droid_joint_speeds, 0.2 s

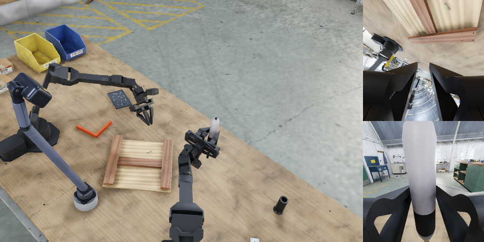R joints 41 -21 125 -108 38 -68, 444 -299 355, 100 8 0, 8 -100 1, 32. L joints 38 24 77 52 62 -54, 403 23 202, -13 -78 -61, 93 12 -36, 20. Camera -453 -778 1339, 59 43 -69, 66 -74 10

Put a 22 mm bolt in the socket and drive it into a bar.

[0.00, 0.00, 0.00, 0.02, -0.01, 0.00, 0.66, -0.04, 0.44, -0.63, -0.68, 0.28, -1.22, 0.71]
